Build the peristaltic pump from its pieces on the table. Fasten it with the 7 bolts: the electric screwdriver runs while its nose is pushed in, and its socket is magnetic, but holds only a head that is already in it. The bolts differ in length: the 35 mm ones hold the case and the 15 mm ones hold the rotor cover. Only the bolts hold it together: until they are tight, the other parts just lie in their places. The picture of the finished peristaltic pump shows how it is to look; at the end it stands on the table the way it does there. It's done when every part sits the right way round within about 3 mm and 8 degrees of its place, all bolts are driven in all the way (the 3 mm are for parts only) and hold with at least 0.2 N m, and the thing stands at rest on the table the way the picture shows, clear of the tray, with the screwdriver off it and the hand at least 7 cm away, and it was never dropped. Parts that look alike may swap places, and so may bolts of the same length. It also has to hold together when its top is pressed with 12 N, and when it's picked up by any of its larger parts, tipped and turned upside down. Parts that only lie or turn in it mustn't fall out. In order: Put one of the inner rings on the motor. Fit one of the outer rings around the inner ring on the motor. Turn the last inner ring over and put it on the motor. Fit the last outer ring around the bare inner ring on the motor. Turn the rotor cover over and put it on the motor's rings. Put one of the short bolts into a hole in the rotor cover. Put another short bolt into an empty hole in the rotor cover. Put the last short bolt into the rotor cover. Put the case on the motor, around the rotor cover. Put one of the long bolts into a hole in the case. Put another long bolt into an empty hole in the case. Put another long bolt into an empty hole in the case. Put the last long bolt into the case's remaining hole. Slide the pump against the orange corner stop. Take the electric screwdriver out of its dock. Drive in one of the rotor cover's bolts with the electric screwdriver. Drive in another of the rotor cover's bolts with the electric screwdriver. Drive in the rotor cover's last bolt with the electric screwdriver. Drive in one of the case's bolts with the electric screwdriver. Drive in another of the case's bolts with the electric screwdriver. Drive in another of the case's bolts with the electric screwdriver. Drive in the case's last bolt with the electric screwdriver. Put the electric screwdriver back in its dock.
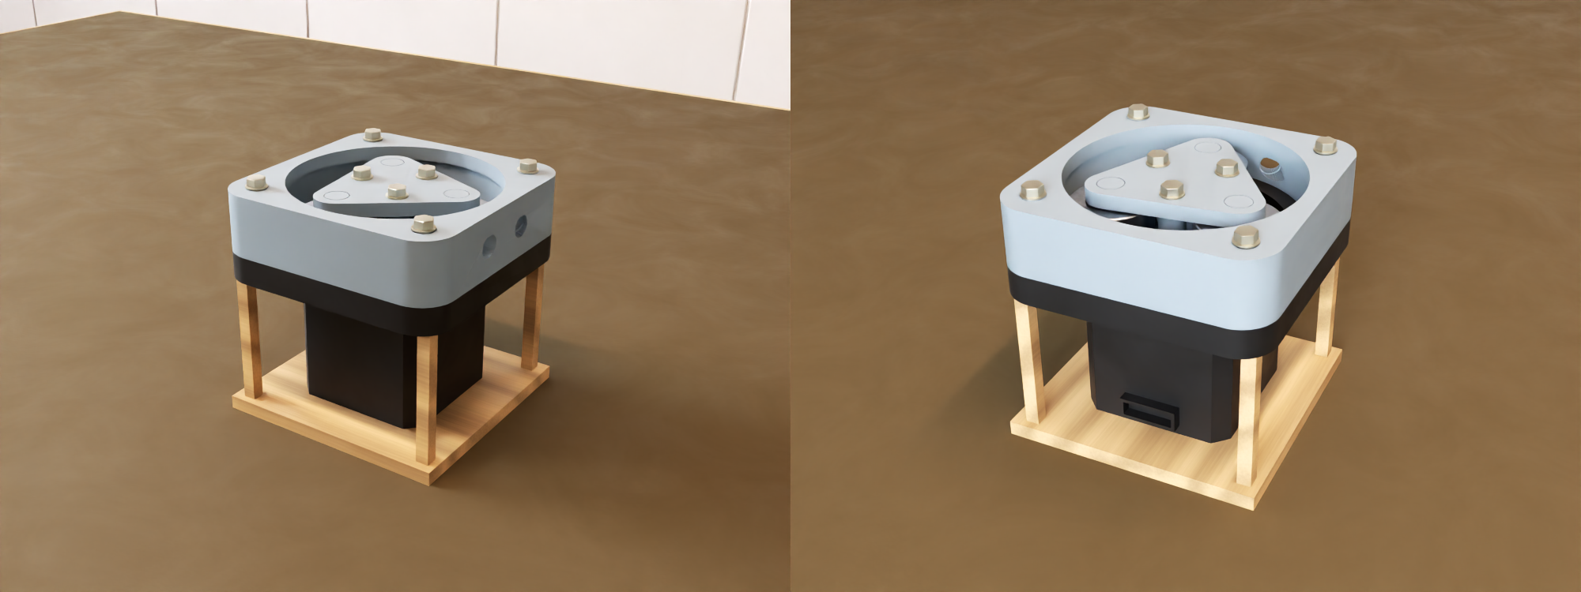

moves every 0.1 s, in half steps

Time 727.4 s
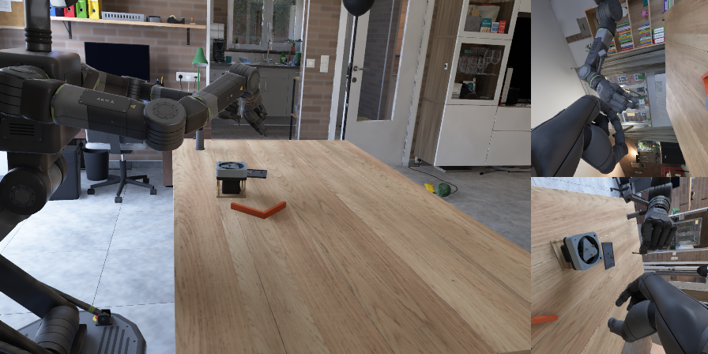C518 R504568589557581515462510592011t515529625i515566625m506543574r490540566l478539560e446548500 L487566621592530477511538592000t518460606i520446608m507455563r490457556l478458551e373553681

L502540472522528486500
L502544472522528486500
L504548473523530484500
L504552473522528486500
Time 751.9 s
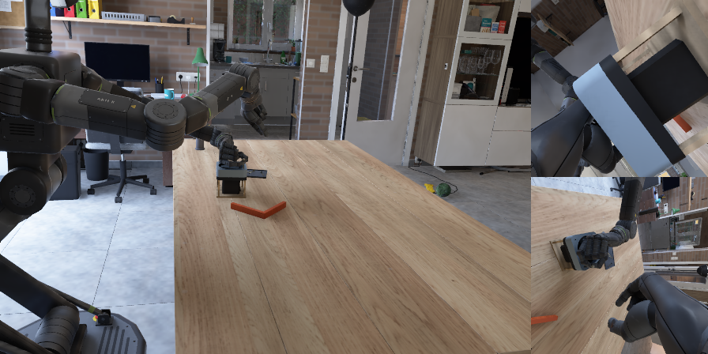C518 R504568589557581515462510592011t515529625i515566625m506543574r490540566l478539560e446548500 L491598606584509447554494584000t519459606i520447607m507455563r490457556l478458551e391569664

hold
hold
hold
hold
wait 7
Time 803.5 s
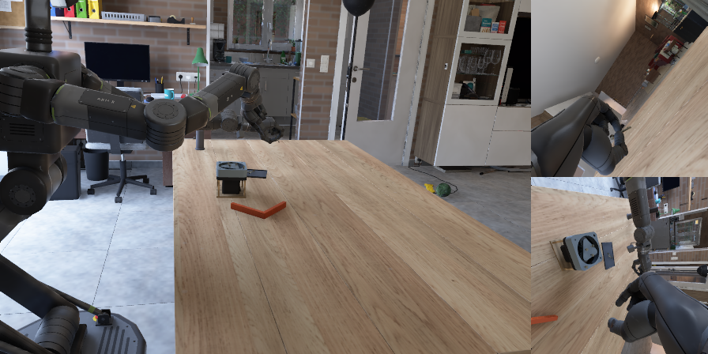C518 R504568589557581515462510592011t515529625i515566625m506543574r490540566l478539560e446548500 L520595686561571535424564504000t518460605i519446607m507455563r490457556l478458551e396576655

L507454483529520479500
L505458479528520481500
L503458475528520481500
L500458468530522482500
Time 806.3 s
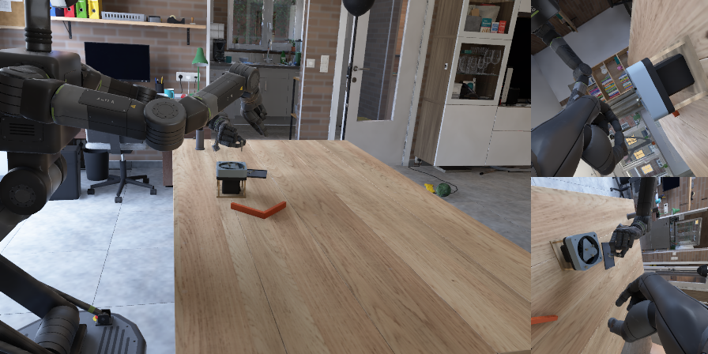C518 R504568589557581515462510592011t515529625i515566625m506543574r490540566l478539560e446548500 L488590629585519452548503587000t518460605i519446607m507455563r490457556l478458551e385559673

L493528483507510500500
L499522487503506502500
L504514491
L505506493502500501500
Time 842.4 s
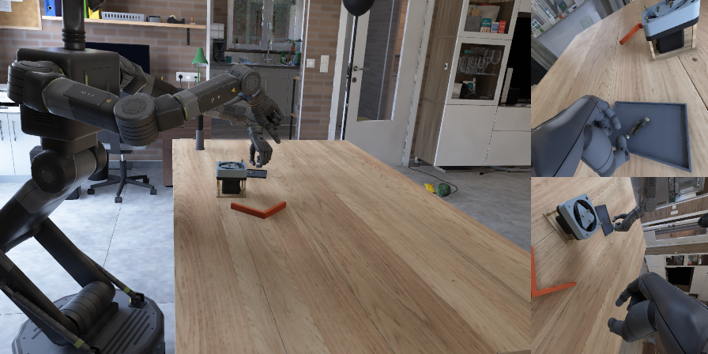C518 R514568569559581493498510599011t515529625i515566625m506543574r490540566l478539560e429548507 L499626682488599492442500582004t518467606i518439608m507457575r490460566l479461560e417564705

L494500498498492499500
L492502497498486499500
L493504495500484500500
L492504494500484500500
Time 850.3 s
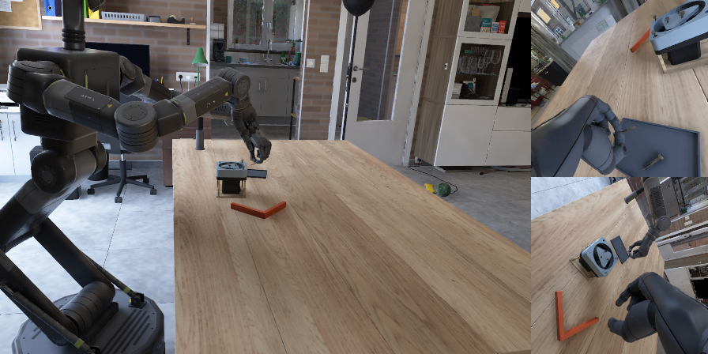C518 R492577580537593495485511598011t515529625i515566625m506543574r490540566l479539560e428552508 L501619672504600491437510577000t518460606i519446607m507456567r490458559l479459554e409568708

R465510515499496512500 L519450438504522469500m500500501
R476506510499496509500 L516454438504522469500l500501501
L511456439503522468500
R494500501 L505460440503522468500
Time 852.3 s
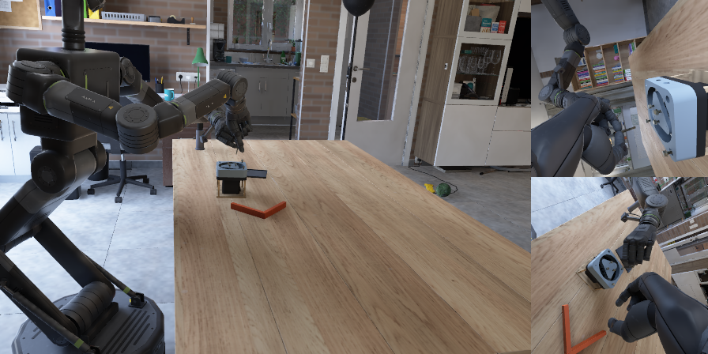C518 R487579582531595495482511598011t515529625i515566625m506543574r490540566l478539560e428554509 L484588616581544461536516592000t518460606i519446607m507456567r490459560l479460555e397580706

L439498458506520470500e473514501
L445504460504520473500
L457512463503516478500
L470516470503512482500
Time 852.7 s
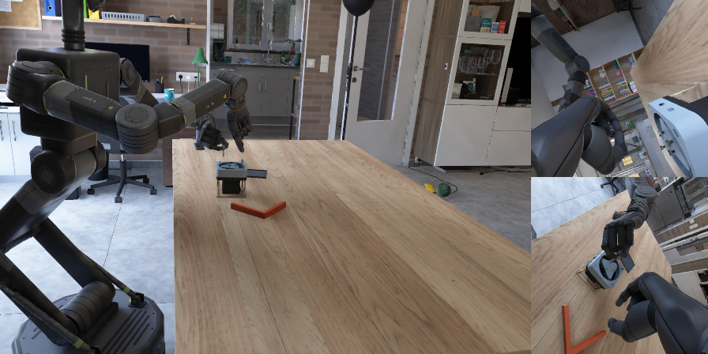C518 R487579582531595495482511598011t515529625i515566625m506543574r490540566l478539560e428554509 L474588609582530452549506587000t518460606i519446607m507456567r490459560l479460555e392584705

L483520476501508488500
L493520483500506493500
L501516488
L503512492
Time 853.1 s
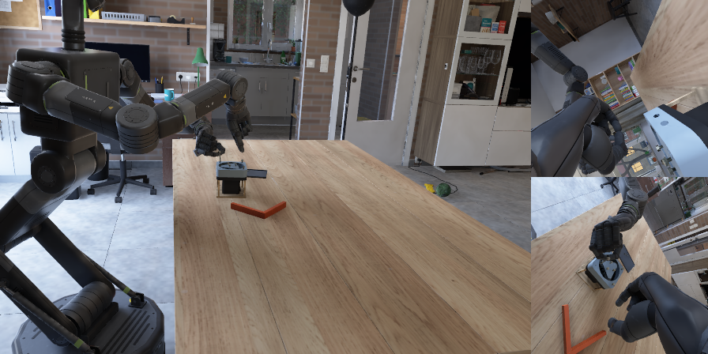C518 R487579582531595495482511598011t515529625i515566625m506543574r490540566l478539560e428554509 L471593604582524447554501584000t518460606i519446607m507456567r490459560l479460555e390588702

hold
hold
hold
hold
L498498499
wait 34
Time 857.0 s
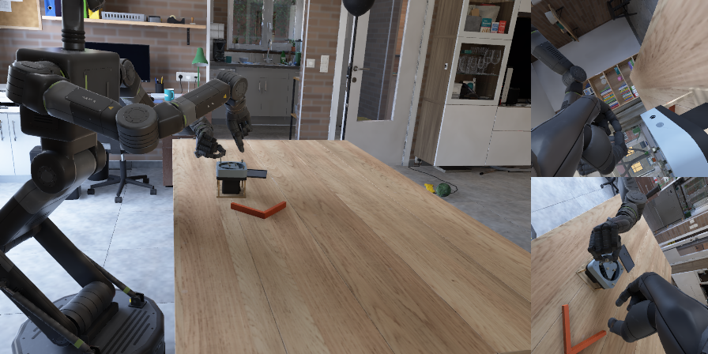C518 R487579582531595495482511598011t515529625i515566625m506543574r490540566l478539560e428554509 L472594604582524448554501584000t518460606i519446607m507456567r490459560l479460555e390589701

L498502499499500504500
L498506499496500509500
L498510499495500511500
L497514501495500511500
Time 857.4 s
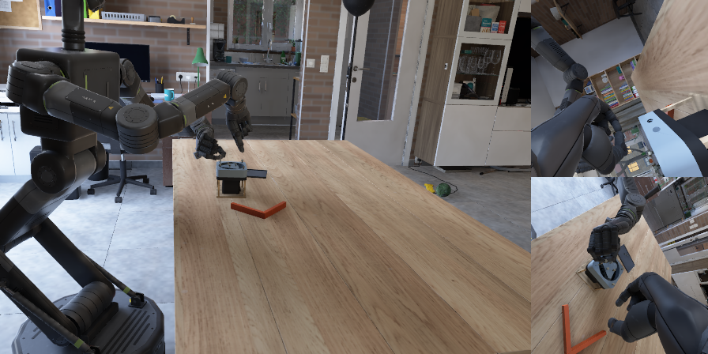C518 R487579582531595495482511598011t515529625i515566625m506543574r490540566l478539560e428554509 L472595604580527447554506584000t518460606i519446607m507456567r490459560l479460555e390589701

L497512501496500509500
L497506501
L498502499
L497500498
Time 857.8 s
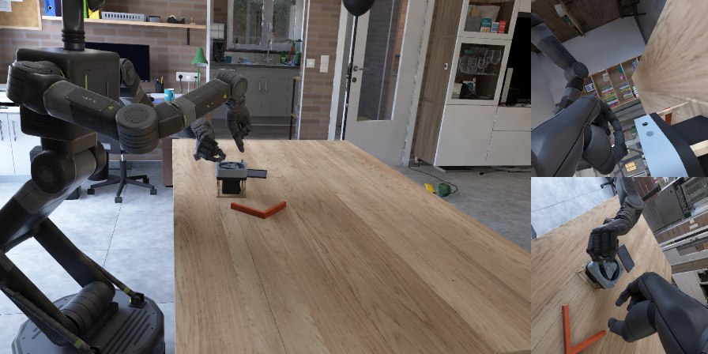C518 R487579582531595495482511598011t515529625i515566625m506543574r490540566l478539560e428554509 L471597604579530446553510584000t518460606i519446607m507456567r490459560l479460555e389590700

hold
hold
L498498499
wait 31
L499498497
L499500497
L499504497
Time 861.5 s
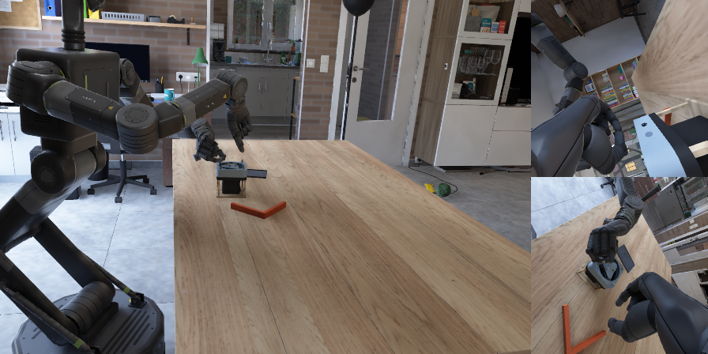C518 R487579582531595495482511598011t515529625i515566625m506543574r490540566l478539560e428554509 L472598604579530447553510584000t518460606i519446607m507456567r490459560l479460555e390590700

hold
hold
hold
hold
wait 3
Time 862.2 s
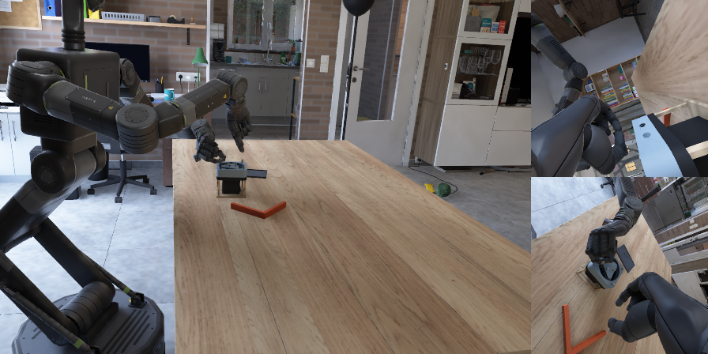C518 R487579582531595495482511598011t515529625i515566625m506543574r490540566l478539560e428554509 L472598604579530447553510584000t518460606i519446607m507456567r490459560l479460555e389591700

hold
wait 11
Lt499499500
hold
hold
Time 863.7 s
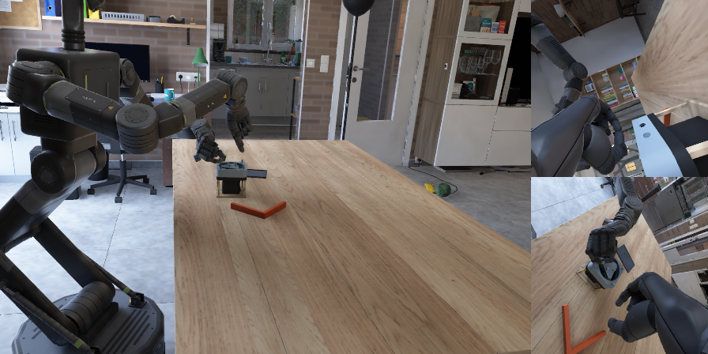C518 R487579582531595495482511598011t515529625i515566625m506543574r490540566l478539560e428554509 L472598604579530447553510584000t517460606i519446607m507456567r490459560l479460555e389591700

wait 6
Lt500499500
hold
hold
hold
hold
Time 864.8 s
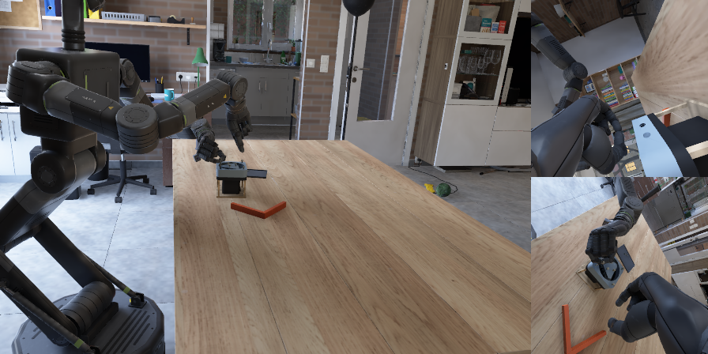C518 R487579582531595495482511598011t515529625i515566625m506543574r490540566l478539560e428554509 L472598604579530447553510584000t517460606i519446607m507456567r490459560l479460555e389591700

hold
hold
hold
Lt501499499
hold
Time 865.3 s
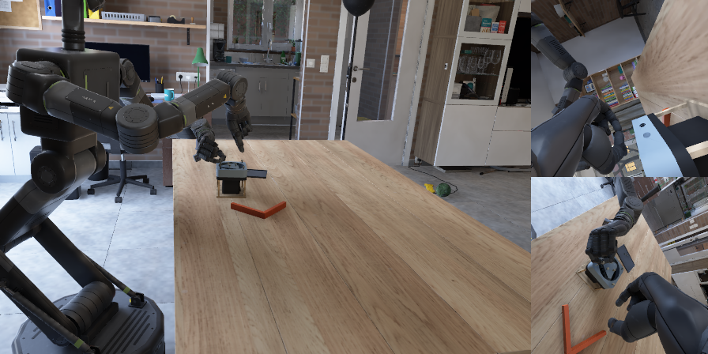C518 R487579582531595495482511598011t515529625i515566625m506543574r490540566l478539560e428554509 L472598604579530447553510584000t517460606i519446607m507456567r490459560l479460555e389591700

hold
Lt500499500
L498496499
L498494499
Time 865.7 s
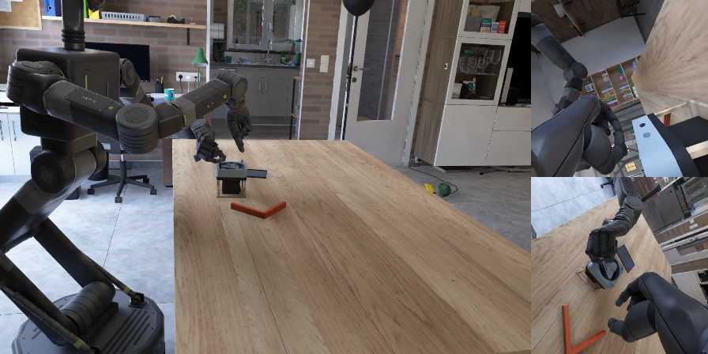C518 R487579582531595495482511598011t515529625i515566625m506543574r490540566l478539560e428554509 L472598604579530447553510584000t518460606i519446607m507456567r490459560l479460555e389591700

L498492499
L496494499
hold
L498496499
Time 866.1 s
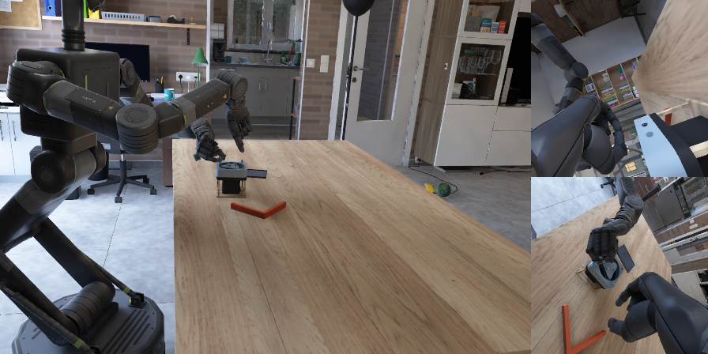C518 R487579582531595495482511598011t515529625i515566625m506543574r490540566l478539560e428554509 L471598604579530447553510584000t517460606i519446607m507456567r490459560l479460555e389590700

L498496499
L498498499
hold
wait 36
L498498496
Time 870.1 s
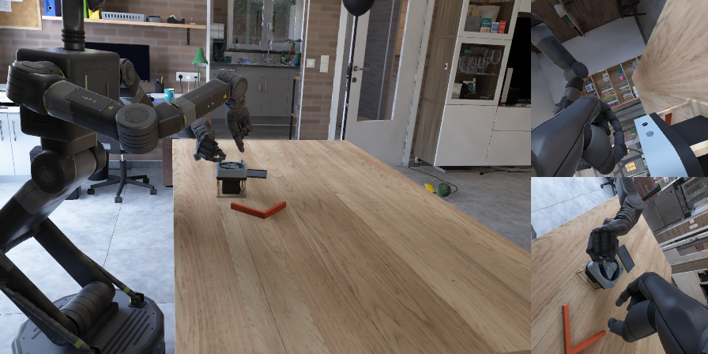C518 R487579582531595495482511598011t515529625i515566625m506543574r490540566l478539560e428554509 L472597604579530447553510584000t517460606i519446607m507456567r490459560l479460555e389590700

hold
hold
L498498499
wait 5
L497502498
L497504498
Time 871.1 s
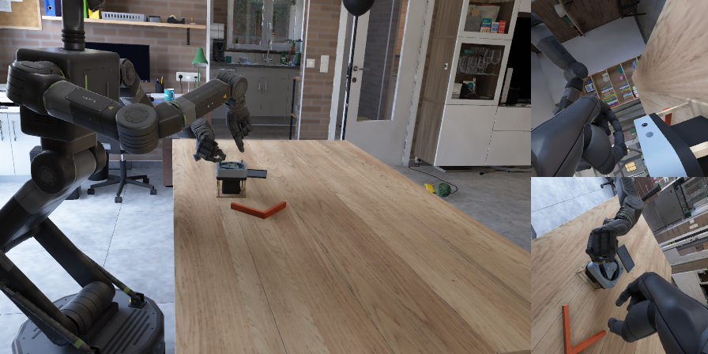C518 R487579582531595495482511598011t515529625i515566625m506543574r490540566l478539560e428554509 L471598604579530447553510584000t517460606i519446607m507456567r490459560l479460555e389590700

hold
L498500499
hold
hold
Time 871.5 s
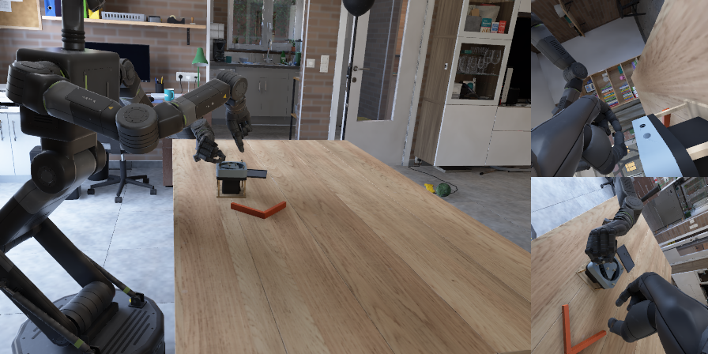C518 R487579582531595495482511598011t515529625i515566625m506543574r490540566l479539560e428554509 L471598604579530447553510584000t517460606i519446607m507456567r490459560l479460555e389591700

hold
hold
hold
hold
Lt501499500
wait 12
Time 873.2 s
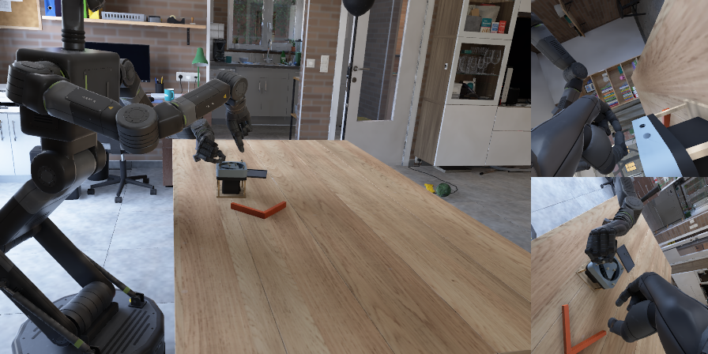C518 R487579582531595495482511598011t515529625i515566625m506543574r490540566l478539560e428554509 L471599604579530447553510584000t518460606i519446607m507456567r490459560l479460555e389591700

hold
hold
hold
hold
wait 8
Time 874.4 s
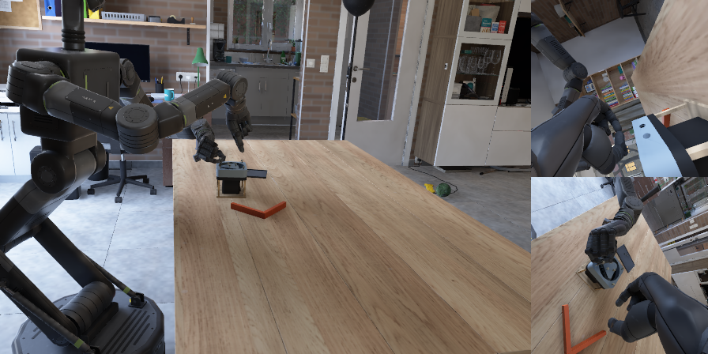C518 R487579582531595495482511598011t515529625i515566625m506543574r490540566l478539560e428554509 L471599604579530447553510584000t518460606i519446607m507456567r490459560l479460555e389591700

hold
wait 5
L498496499
L498494499
hold
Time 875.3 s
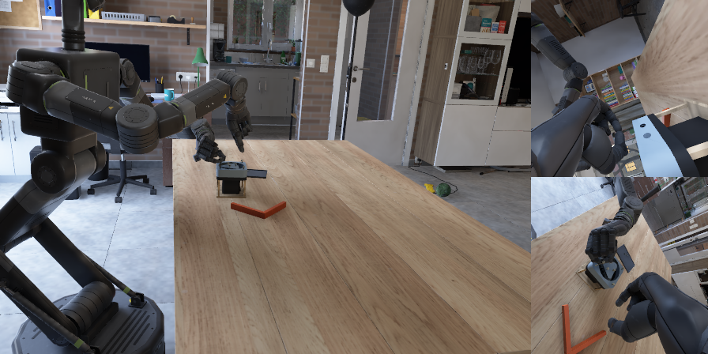C518 R487579582531595495482511598011t515529625i515566625m506543574r490540566l478539560e428554509 L471598604579530447553510584000t518460606i519446607m507456567r490459560l479460555e389591700

L497494498
hold
L498496499
hold
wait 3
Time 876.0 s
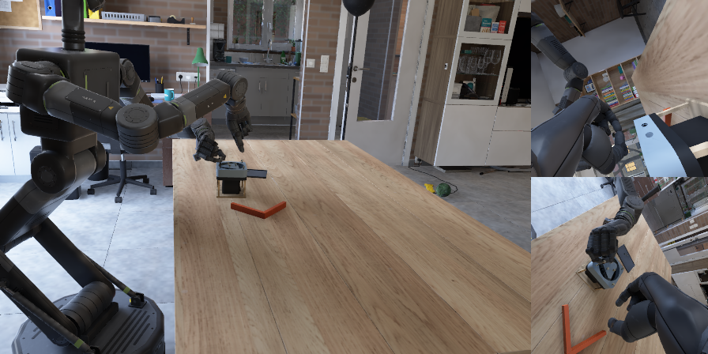C518 R487579582531595495482511598011t515529625i515566625m506543574r490540566l478539560e428554509 L471598604579530447553510584000t518460606i519446607m507456567r490459560l479460555e389590700

hold
hold
hold
Lt500499500
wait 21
Lt499499499
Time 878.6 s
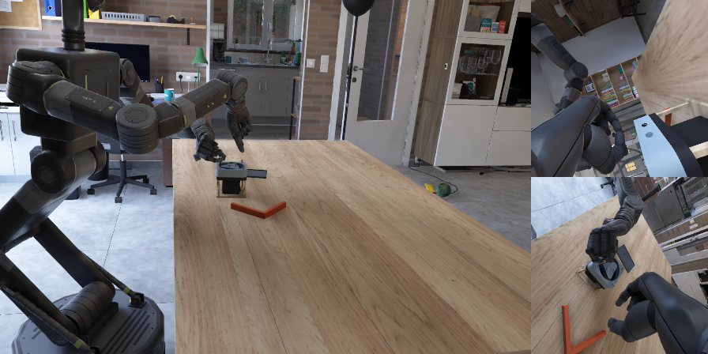C518 R487579582531595495482511598011t515529625i515566625m506543574r490540566l478539560e428554509 L471598604579530447553510584000t518460606i519446607m507456567r490459560l479460555e389590700

hold
hold
hold
Lt500499500
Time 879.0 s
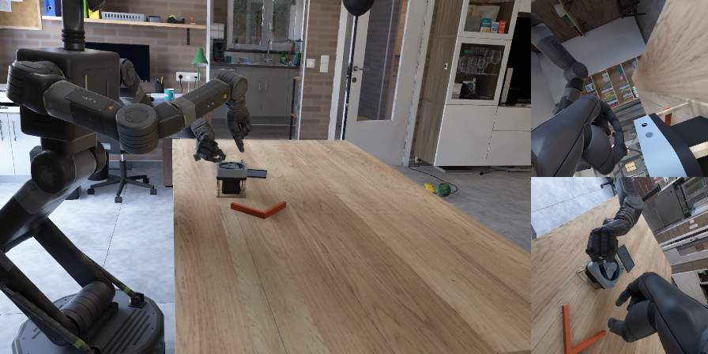C518 R487579582531595495482511598011t515529625i515566625m506543574r490540566l478539560e428554509 L471598604579530447553510584000t517460606i519446607m507456567r490459560l479460555e389590700

hold
hold
L497498498503502499500
L498498499507502500500
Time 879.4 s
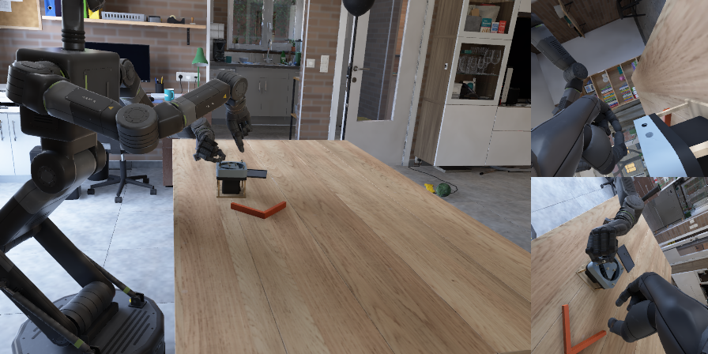C518 R487579582531595495482511598011t515529625i515566625m506543574r490540566l478539560e428554509 L471598604579530446554509584000t517460606i519446607m507456567r490459560l479460555e390590700

L498498499509500501500
L498498499510500502500e517478514
L497498498508500503500
hold
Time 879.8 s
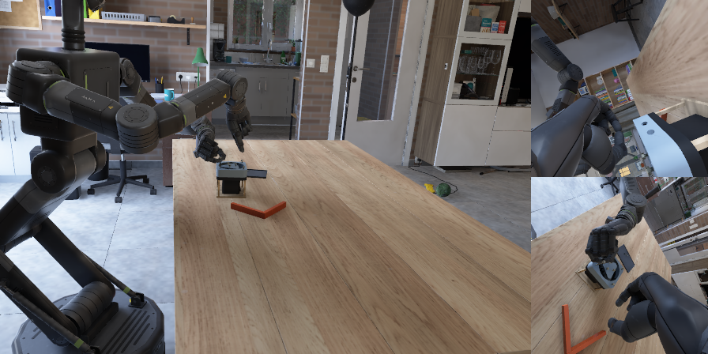C518 R487579582531595495482511598011t515529625i515566625m506543574r490540566l478539560e428553509 L471598604578535448554505584000t517460606i519446607m507456567r490459560l479460555e393587702

hold
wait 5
L499502497
L499504497
hold
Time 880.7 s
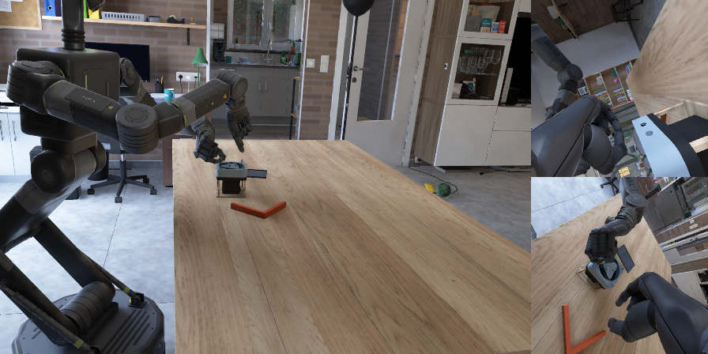C518 R487579582531595495482511598011t515529625i515566625m506543574r490540566l478539560e428554509 L471599604578535448554505584000t517460606i519446607m507456567r490459560l479460555e393587702

hold
hold
hold
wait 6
Lt501499500
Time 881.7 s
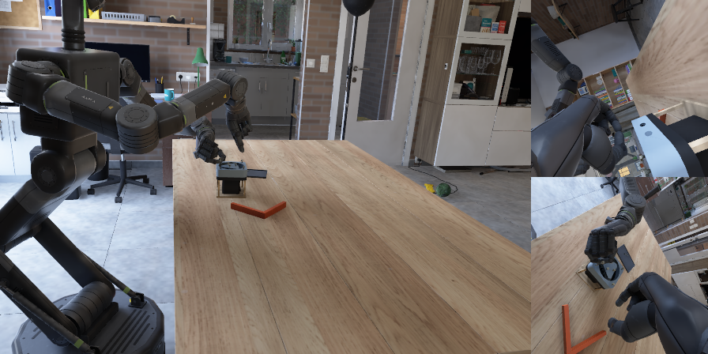C518 R487579582531595495482511598011t515529625i515566625m506543574r490540566l478539560e428554509 L471599604578535448554505584000t517460606i519446607m507456567r490459560l479460555e393587702

hold
hold
L497498498
hold
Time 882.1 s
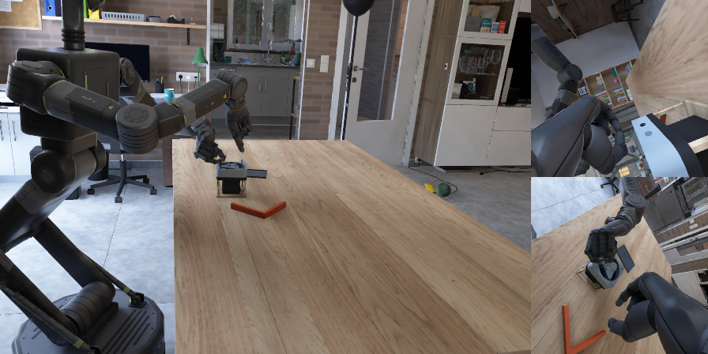C518 R487579582531595495482511598011t515529625i515566625m506543574r490540566l478539560e428554509 L471599604578535448554505584000t518460606i519446607m507456567r490459560l479460555e393587702

hold
L498498499
Lt500499499
hold
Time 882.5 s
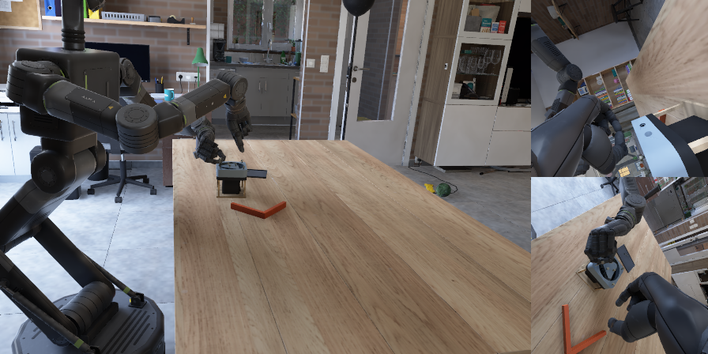C518 R487579582531595495482511598011t515529625i515566625m506543574r490540566l478539560e428554509 L471599604578535448554505584000t518460606i519446607m507456567r490459560l479460555e393587702

hold
hold
hold
hold
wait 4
